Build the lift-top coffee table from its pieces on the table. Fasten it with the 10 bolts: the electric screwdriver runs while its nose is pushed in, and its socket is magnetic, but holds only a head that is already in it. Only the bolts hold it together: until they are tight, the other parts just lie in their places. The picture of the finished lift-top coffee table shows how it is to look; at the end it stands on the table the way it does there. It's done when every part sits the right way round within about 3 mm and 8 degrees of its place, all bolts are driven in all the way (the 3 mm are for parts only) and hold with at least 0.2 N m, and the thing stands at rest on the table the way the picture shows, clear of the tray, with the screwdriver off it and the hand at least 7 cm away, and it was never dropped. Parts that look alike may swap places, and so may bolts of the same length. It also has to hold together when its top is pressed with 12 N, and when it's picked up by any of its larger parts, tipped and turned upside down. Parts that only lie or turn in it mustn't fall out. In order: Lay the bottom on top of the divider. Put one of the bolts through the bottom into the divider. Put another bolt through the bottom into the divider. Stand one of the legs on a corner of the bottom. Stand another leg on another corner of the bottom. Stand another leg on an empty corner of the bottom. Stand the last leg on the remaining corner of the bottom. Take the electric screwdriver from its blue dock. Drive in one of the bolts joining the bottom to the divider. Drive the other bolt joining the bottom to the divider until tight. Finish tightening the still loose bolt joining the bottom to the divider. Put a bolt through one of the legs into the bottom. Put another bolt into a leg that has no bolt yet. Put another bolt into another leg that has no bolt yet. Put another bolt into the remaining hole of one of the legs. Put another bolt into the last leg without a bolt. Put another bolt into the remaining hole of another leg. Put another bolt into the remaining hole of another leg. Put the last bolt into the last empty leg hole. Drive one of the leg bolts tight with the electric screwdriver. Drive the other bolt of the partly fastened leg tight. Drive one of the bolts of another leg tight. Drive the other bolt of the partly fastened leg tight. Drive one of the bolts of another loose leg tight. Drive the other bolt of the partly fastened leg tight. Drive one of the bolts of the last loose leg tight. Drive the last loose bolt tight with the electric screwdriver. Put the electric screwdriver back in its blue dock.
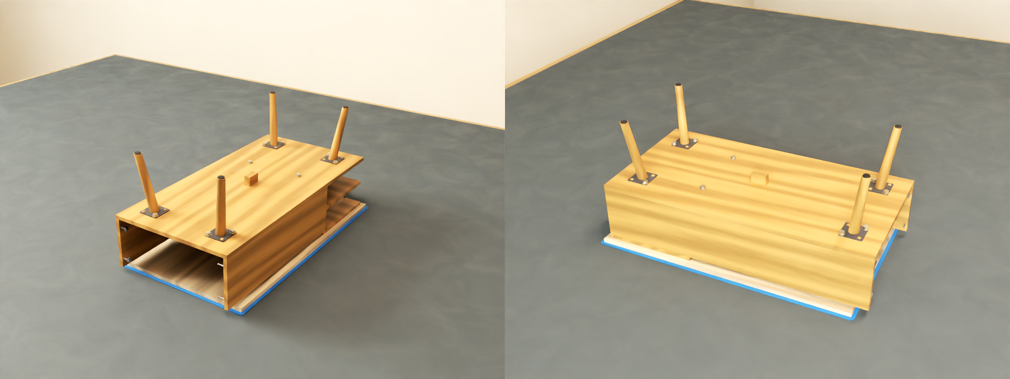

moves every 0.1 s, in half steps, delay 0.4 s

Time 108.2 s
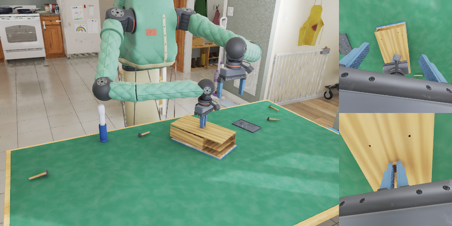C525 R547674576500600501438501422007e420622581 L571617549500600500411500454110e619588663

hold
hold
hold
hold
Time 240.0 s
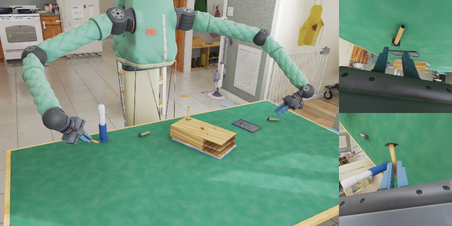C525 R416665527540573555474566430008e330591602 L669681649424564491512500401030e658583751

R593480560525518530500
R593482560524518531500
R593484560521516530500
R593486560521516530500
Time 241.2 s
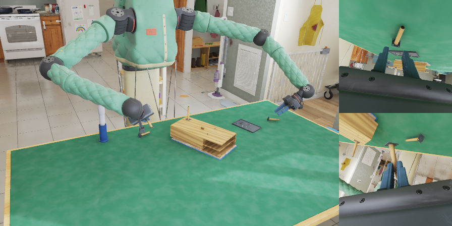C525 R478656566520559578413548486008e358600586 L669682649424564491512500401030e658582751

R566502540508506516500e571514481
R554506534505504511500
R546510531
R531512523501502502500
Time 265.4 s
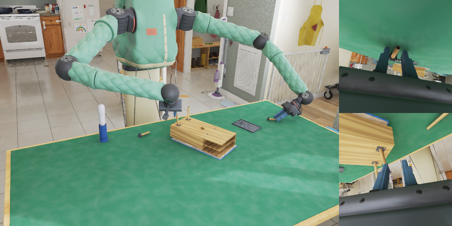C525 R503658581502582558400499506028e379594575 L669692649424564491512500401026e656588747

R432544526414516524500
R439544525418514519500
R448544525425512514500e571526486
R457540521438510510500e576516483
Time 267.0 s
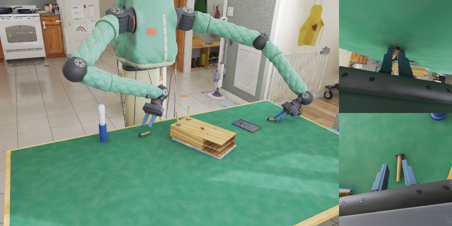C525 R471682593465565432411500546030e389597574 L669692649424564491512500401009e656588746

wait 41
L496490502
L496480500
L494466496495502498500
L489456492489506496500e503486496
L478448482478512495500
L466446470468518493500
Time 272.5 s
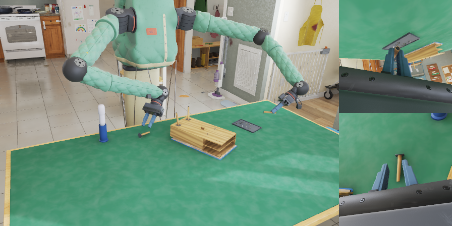C525 R471682593465565432411500546030e389597574 L654673634428566479480451415008e658581755

L408466424440536473500
L407470422440536473500e493526452
L409472422442534472500
R498498501 L412476423444532471500
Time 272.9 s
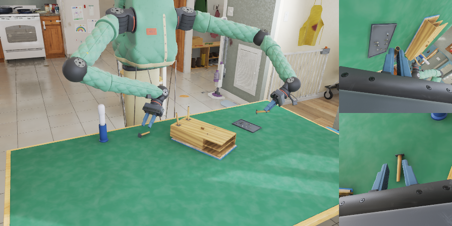C525 R471682593465565432411500546030e389597574 L639666619431566470454428448008e658583753

L412478423445532469500e487530440
L413482424447532468500
L416484427450530469500
L416490427451530468500e478536431
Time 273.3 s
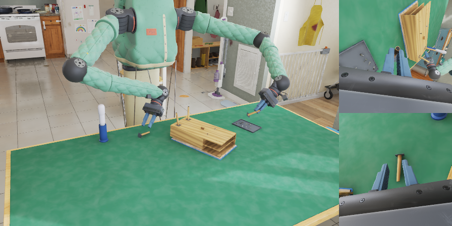C525 R471682593465565432411500546030e389597574 L618660600435564459430429501008e656588744

L423494433457526470500
L426496438460522473500
L436502449470516479500e475528439
L445510460480510485500
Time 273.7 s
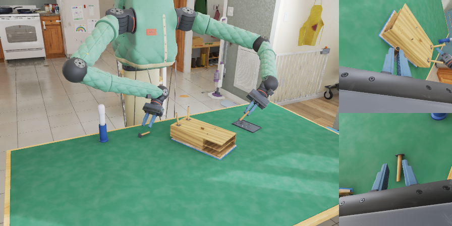C525 R471682593465565432411500546030e389597573 L600657584439561450421456542008e653594732

L461514470489506492500
L475516481
L489512490
L492508497
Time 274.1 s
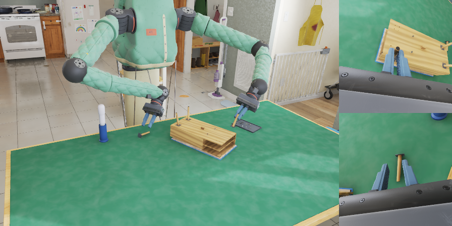C525 R471682593465565432411500546030e389597573 L587657572441558444423481561008e650598724

hold
hold
hold
hold
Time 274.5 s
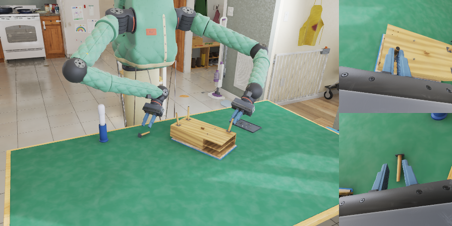C525 R471682593465565432411500546030e389597574 L581660567442558443424487564008e647601718

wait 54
L498500501
L498502501
L496504502
L496504502
L498504501
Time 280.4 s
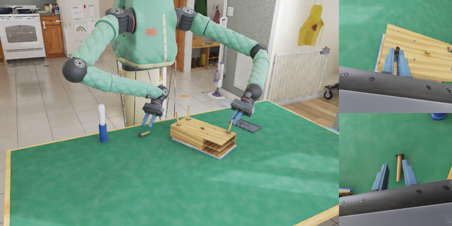C525 R471682593465565432411500546030e389597574 L581661567442558443424487564008e647601718

L498504501
hold
L496502502
hold
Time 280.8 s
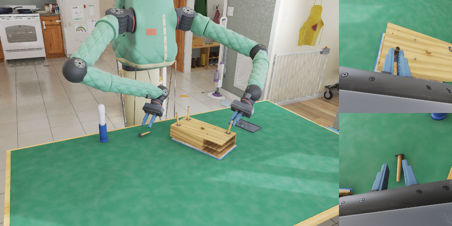C525 R471682593465565432411500546030e389597574 L581662567442558443424487564008e647602718

hold
hold
hold
hold
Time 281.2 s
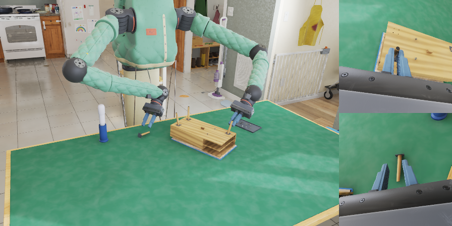C525 R471682593465565432411500546030e389597574 L581663567442558443424487564008e646602718

hold
hold
hold
hold
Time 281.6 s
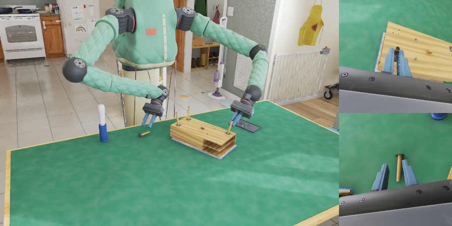C525 R471682593465565432411500546030e389597574 L581663567442558443424487564008e646602718

hold
hold
hold
hold
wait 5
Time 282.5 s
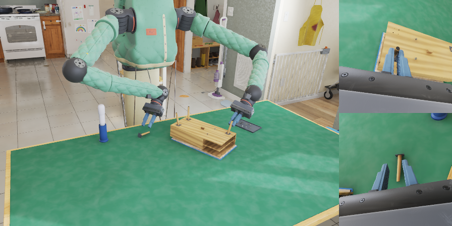C525 R471682593465565432411500546030e389597574 L581663567442558443424487564008e646602718

hold
hold
hold
hold
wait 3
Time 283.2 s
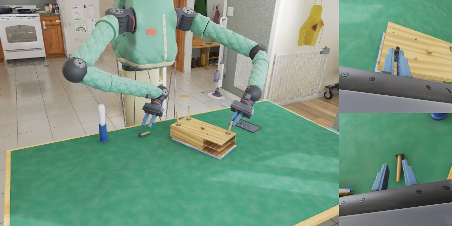C525 R471682593465565432411500546030e389597574 L581663567442558443424487564008e646602718

hold
hold
hold
hold
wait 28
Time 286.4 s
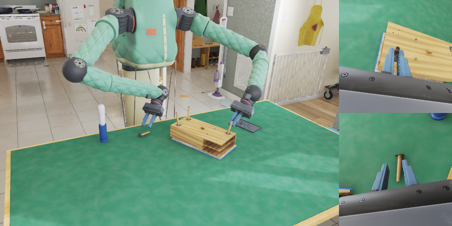C525 R471682593465565432411500546030e389597574 L581663567442558443424487564008e646602718

hold
hold
hold
hold
hold
hold
L498500501
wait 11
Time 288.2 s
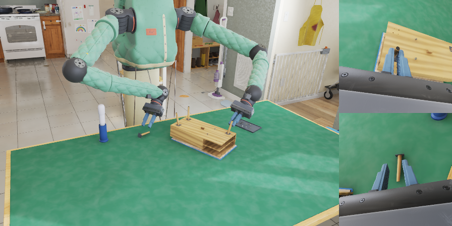C525 R471682593465565432411500546030e389597574 L581663567442558443424487564008e646602718

hold
hold
hold
hold
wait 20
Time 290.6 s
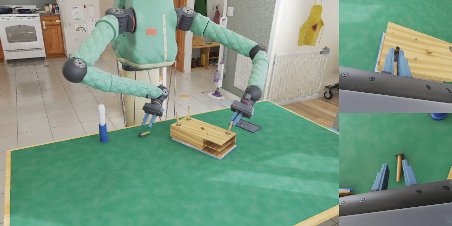C525 R471682593465565432411500546030e389597574 L581663567442558443424487564008e646602718

hold
hold
hold
hold
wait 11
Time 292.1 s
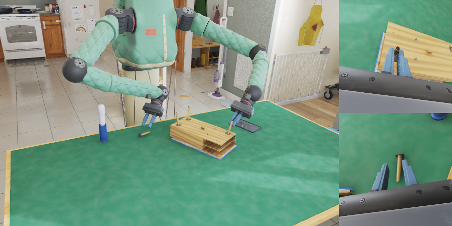C525 R471682593465565432411500546030e389597574 L581663567442558443424487564008e646602718

hold
hold
hold
hold
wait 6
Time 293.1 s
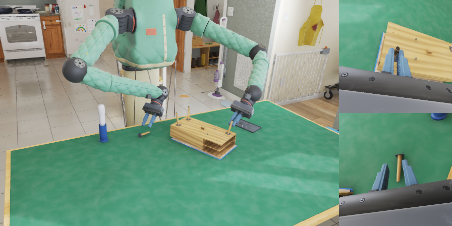C525 R471682593465565432411500546030e389597574 L581663567442558443424487564008e646602718

hold
hold
hold
hold
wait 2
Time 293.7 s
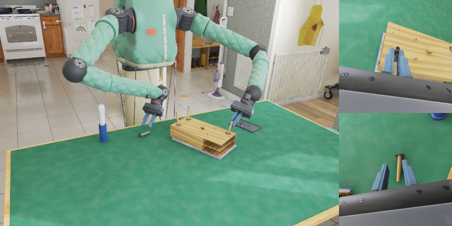C525 R471682593465565432411500546030e389597574 L581663567442558443424487564008e646602718

hold
hold
hold
hold
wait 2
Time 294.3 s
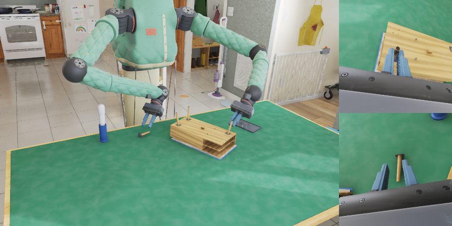C525 R471682593465565432411500546030e389597574 L581663567442558443424487564008e646602718

hold
hold
hold
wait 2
L498500501500500500520
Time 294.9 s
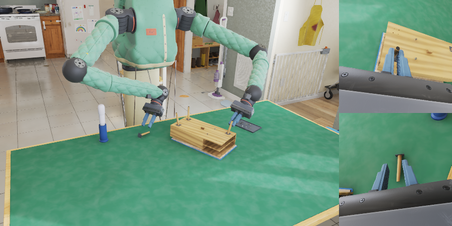C525 R471682593465565432411500546030e389597574 L581663567442558443424487564008e646602718

hold
hold
hold
hold
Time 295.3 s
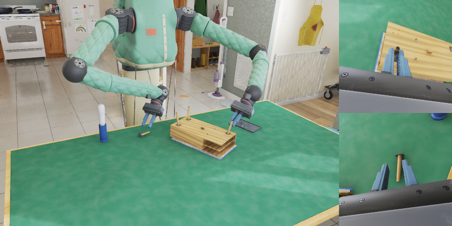C525 R471682593465565432411500546030e389597574 L581663567442558443424487564008e646603718

R499504503 L501492506
R499510503500500500503 L505486511
R499518503 L515478517e507486505
R499524503500500500496 L521468525501500497500
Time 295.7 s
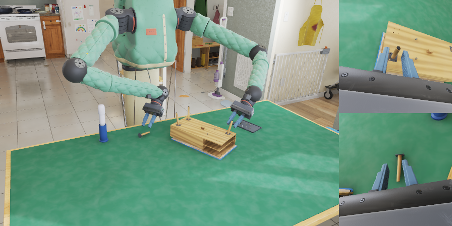C525 R471682593465565432411500546030e389597574 L581664567441558443424486564028e646603718

R499530503 L526458536504500494500
R499530503e514512502 L528454549509500491500
R497524504 L532450562514500487500
R497514504 L537452573518500482500
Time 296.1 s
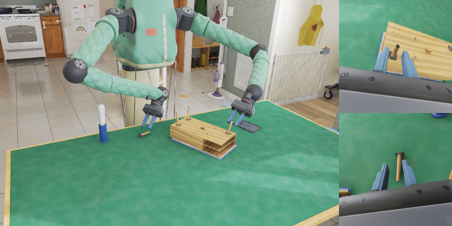C525 R471685593465565432411500546033e390599574 L583661569442558443424487564028e649599721

R498508501 L539460586523500478500
R498504501 L541464594524500475500
R498502501 L541470600524502475500
L544472605525502474500e514448549
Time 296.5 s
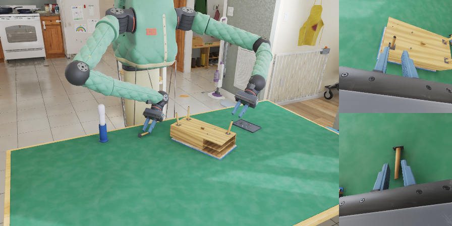C525 R471690593465565432411500546026e392601574 L589653578446564446423488563028e653590728

L544476605525500474500
L544478605525500474500
L546482609527500474500
L545486607528500475500
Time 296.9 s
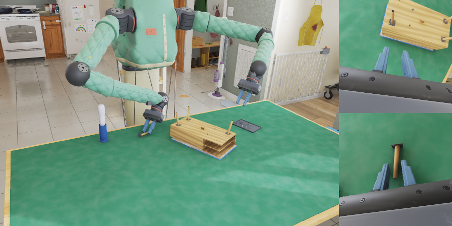C525 R471692593465565432411500546026e392602575 L599645600460582459421491561028e659574744

L542488606526502476500e502474541
Re506498499 L542486606525502474500
L540486596525500474500e499482536
L535488583523500478500
